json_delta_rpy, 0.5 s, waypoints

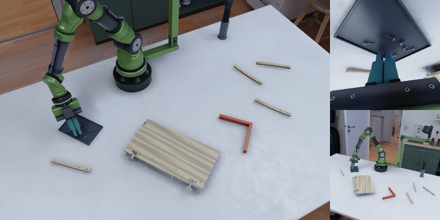R 183 -306 29, 53 2 -85, -3 100 0, 6. Camera 854 -260 967, -53 26 -81, 45 90 0

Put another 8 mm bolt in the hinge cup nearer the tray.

{"arm": {"position": {"x": 0.3, "y": 1.6, "z": -1.1}, "rotation": {"roll": 0.0, "pitch": 0.0, "yaw": -15.7}, "grip": 0.00}}
